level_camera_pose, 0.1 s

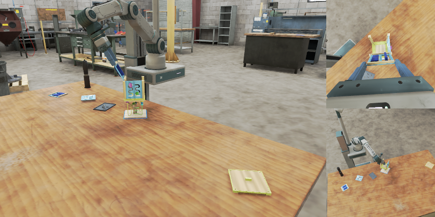R -239 190 1162, 47 88 4, 9 0 -100, 84. Base. Camera 1231, 0 35 94, 100 0 0
R440547541547588504509500400084 B500500500

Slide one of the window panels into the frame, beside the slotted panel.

R441547541544590504509500400074
